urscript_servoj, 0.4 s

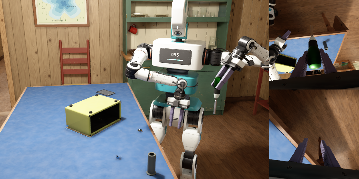R joints 80 -3 -106 104 64 -84 121, 329 67 80, 23 -4 -97, 16 99 0, 44. L joints 94 81 -66 114 113 -84 -17, 425 287 391, 32 -45 -83, 82 57 1, 38. Torso joints 396. Base. Camera 1827 379 829, -88 -34 -33, -36 93 1
servoj([1.3931, -0.0556, -1.8549, 1.8150, 1.1238, -1.4724, 2.1140]) # right
rq_move(168) # right
servoj([1.6458, 1.4183, -1.1483, 1.9962, 1.9786, -1.4602, -0.3034]) # left
rq_move(180) # left
set_torso([0.396])
set_base([0.000, 0.000, 0.0000])

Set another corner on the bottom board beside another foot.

servoj([1.3922, 0.0106, -1.8544, 1.8703, 1.1149, -1.4895, 2.1722]) # right
servoj([1.6337, 1.2946, -1.1498, 1.9398, 1.9594, -1.4583, -0.3137]) # left
rq_move(254) # left
set_base([0.000, 0.000, 0.0039])
